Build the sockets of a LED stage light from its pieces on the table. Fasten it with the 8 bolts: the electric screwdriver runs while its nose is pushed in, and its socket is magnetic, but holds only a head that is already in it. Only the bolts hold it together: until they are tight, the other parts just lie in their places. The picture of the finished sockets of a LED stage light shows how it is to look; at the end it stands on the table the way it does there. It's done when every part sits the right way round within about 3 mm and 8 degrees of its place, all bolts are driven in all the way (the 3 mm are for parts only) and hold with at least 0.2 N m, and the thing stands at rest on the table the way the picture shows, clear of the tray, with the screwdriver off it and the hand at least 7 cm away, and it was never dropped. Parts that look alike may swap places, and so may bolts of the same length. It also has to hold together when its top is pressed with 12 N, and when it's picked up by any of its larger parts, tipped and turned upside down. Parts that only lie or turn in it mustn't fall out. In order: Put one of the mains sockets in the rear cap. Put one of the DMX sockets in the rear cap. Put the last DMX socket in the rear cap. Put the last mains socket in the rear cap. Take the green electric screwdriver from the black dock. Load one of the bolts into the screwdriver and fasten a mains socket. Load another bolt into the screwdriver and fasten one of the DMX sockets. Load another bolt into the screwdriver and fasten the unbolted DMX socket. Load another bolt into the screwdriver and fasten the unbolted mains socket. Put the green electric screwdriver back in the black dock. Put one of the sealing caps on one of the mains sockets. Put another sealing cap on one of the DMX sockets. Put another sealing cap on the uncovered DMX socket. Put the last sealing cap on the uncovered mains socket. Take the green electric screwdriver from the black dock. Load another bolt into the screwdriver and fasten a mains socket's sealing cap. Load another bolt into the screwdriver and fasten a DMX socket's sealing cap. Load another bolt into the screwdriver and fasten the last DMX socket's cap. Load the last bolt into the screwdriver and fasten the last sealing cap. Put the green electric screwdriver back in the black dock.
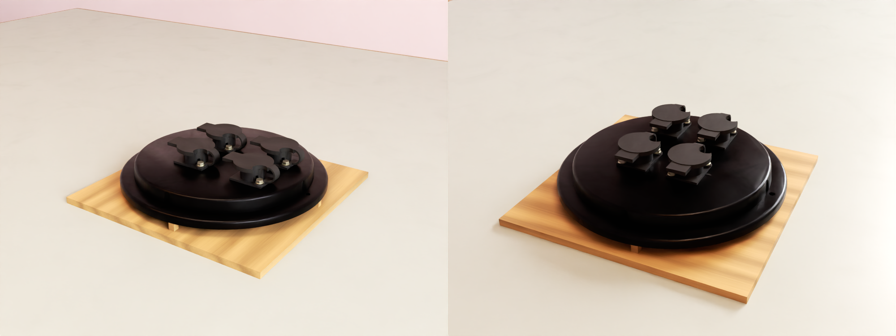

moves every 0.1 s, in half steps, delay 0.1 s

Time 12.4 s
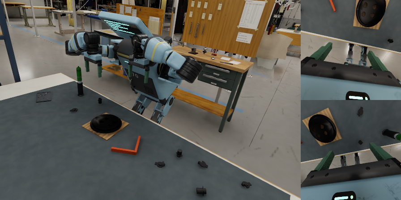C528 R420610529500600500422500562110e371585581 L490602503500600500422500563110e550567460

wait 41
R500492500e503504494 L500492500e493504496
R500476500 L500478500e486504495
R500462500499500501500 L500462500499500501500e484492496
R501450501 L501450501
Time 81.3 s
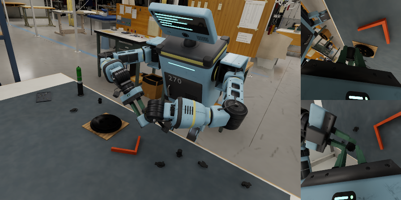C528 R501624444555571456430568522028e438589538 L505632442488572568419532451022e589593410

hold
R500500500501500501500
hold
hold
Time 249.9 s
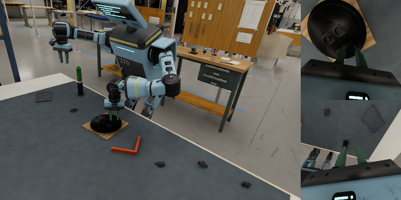C528 R361608564500600500401500514029e345570638 L459659485500600500598500519029e535593475

L508432494500472500500
L512430490500458500500
L516436488501446499500e517468499
L519442488501438499500
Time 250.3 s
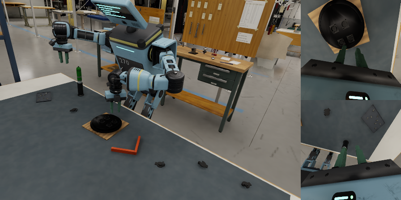C528 R361608564500600500401500514029e345570638 L462644483500600500588500548029e539587475

L521442489500434500500
L524440489501432499500
L521438486501430499500
L519440485500430500500e516470501
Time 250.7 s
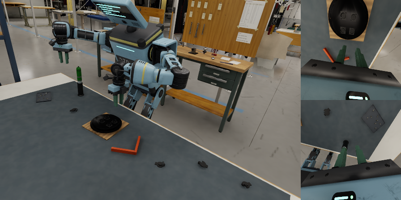C528 R361608564500600500401500514029e345569638 L467631480500600500552500585029e543582475

L521440486500432500500
L521438486501432499500
L522440488501432499500
L522446488500436500500
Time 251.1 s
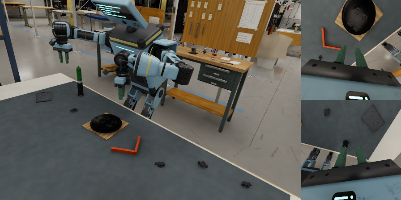C528 R361608564500600500401500514029e345570638 L471617478500600500502500600029e547576476

L519454488500444500500
L515462489501454499500
L510474492501468499500
L506482497500480500500
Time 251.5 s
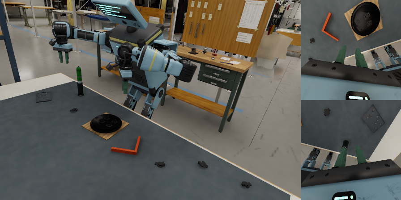C528 R361608564500600500401500514029e345570638 L475609475500600501467499595029e549573476

hold
L501498499
hold
hold
hold
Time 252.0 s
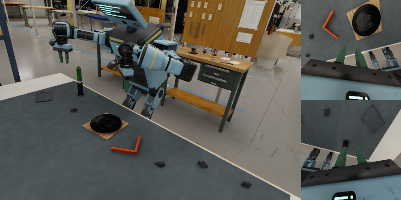C528 R361608564500600500401500514029e345570638 L475608475500600501464500593029e550573476

B500499500
B500494500
B500488500
B500482500
B500476501
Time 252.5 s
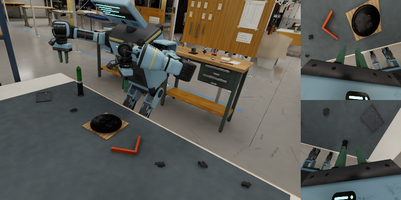C528 R359607566500600500401500514029e342570641 L473608477500600501464499593029e546573479

B499471501
B499468500
B500467500
B500467501
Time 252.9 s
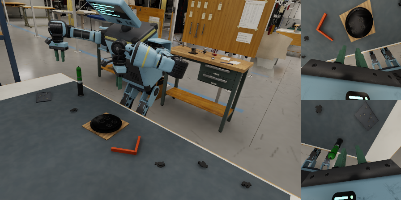C528 R349608574500600500401500513029e331570649 L463608486500600501464500593029e535573488

B500467501
B500469500
B499473500
B499478501
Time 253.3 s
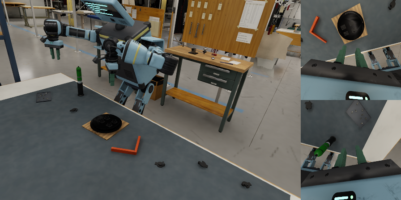C528 R337608583500600500401500513029e320570658 L451608494500600500464500593029e525573497

B500484501
B500490500
hold
hold
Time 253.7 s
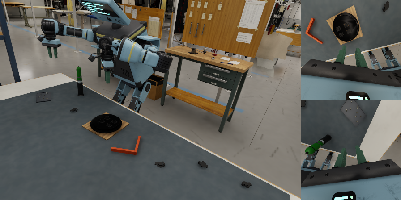C528 R332608587500600500401500513029e316570661 L447608498501600500464500593029e521573500

L503500500
hold
hold
hold
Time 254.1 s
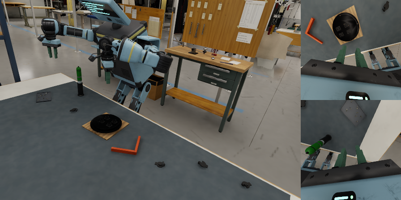C528 R333608587500600500401500513029e317570661 L447608498500600501464500593029e521573500

hold
hold
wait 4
L499500501500500500540
L495500509500500500540
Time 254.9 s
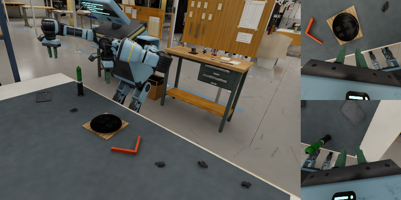C528 R333608587500600500401500513029e317570661 L447608498500600501464500593029e521573500

L487500518500500500537
L476500529
L464500543
L454498556
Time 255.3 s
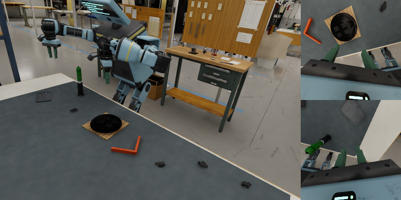C528 R333608587500600500401500513029e317570661 L443608503500600500464500593070e516573498

L445498566
L441498571
L441498573e425486496
L441498573
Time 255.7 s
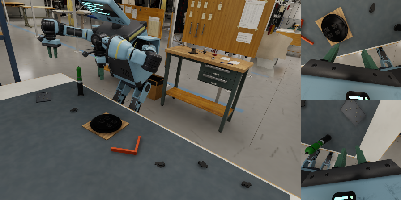C528 R333608587500600500401500513029e317570661 L431607518501600500464500593070e500571497

L441498573
L440500575
L441502573
L444502570
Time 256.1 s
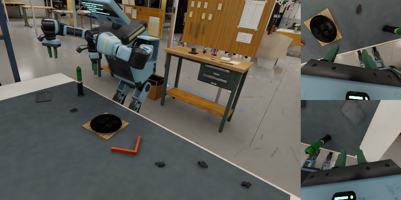C528 R333608587500600500401500513029e317570661 L418607535501600500464500593070e481569499

L444502570e420486525
L444502570
L442498572
L441500573
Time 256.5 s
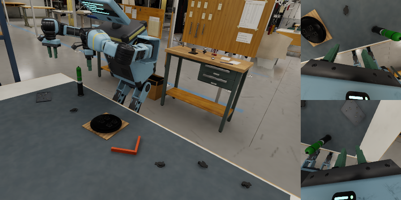C528 R333608587500600500401500513029e317569661 L405607550501600500464500593070e463567506

L440498572
L441498571
L444498568
L446506565e440492551
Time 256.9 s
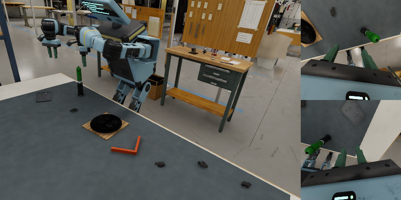C528 R333608587500600500401500513029e317569661 L392607566501600500464500593070e446565517

L452510559
L464510548
L476510535
L488512519
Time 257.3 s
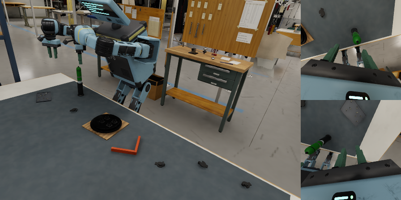C528 R333608587500600500401500513029e317570661 L383609578501600500464500593070e437565526

L493508507
hold
hold
hold
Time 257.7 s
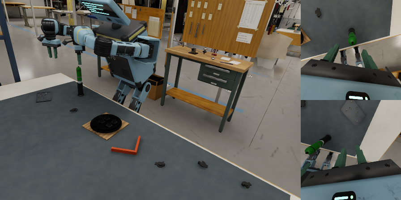C528 R333608587500600500401500513029e317570661 L381610580500600500464500593070e436565527

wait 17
L500502500
L497508500
L497518500
L494528500
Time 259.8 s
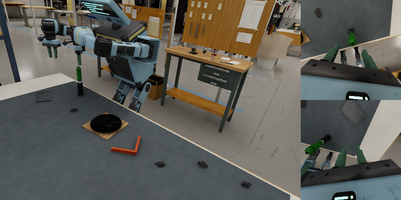C528 R333608587500600500401500513029e317570661 L381612580500600500464500593070e436566527

L493538502
L493550502
L493556499
L493556499
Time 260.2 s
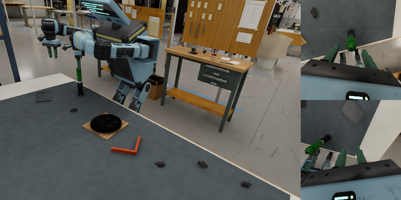C528 R333608587500600500401500513029e317570661 L379623580501600500464500593070e435572527

L494550500e499520501
L497544500
L500536500
L500526500
